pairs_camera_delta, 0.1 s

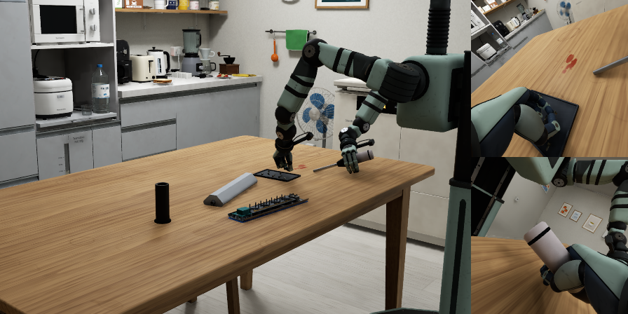R 442 49 2204, 16 92 -37, -38 -29 -88, 0, tips 13 40 101, 18 43 103, 4 30 98, -10 38 99. L 194 54 2186, 29 92 27, 41 13 -90, 0, tips 15 -34 90, 16 -45 91, 6 -37 53, -9 -36 48. Base. Camera 1326, 1 -97 -23

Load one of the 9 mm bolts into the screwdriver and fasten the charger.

R: position x=+0 y=-1 z=+0 rotation rx=+0.1 ry=+0.0 rz=-0.1 thumb thumb_x=+8 thumb_y=+24 thumb_z=-14 index index_x=-2 index_y=-23 index_z=-15 middle middle_x=+0 middle_y=-4 middle_z=-3 ring ring_x=+0 ring_y=-1 ring_z=+0 | L: position x=+13 y=-2 z=+15 rotation rx=+1.3 ry=+6.7 rz=+0.0 thumb thumb_x=+0 thumb_y=-3 thumb_z=-2 index index_x=+1 index_y=+4 index_z=-2 middle middle_x=+0 middle_y=+0 middle_z=+0 ring ring_x=+0 ring_y=+0 ring_z=+0 | base forward=+0 left=+0 turn_left=+0.0
